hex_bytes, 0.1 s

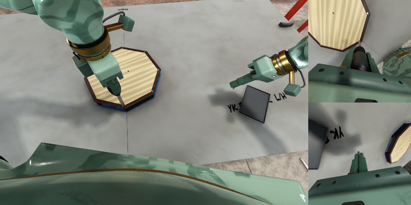R 296 397 264, -51 86 7, -85 -49 -19, 2. L -115 300 200, 0 100 0, 55 0 -84, 36. Base. Camera 488, 0 90 43, 100 0 0

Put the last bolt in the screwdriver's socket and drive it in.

80C85580B7B1801A29FFF800800800800800800DE4800800800
